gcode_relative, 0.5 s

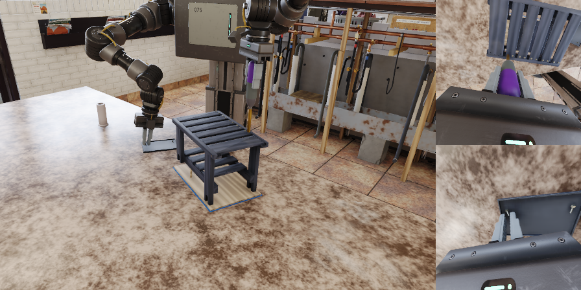R 416 -175 22, 12 -13 -98, -66 73 -18, 9. L 542 289 364, 3 -3 -100, -71 -70 0, 33. Base. Camera 1478 517 624, -85 -30 -44, -35 94 3

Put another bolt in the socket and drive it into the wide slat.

T1 G91 G1 X-1.4 Y1.7 Z-4.3 A0.5 B0.7 C0.0 S9.3
T2 G91 G1 X-0.3 Y0.3 Z0.2 A0.0 B0.0 C0.0 S0.0
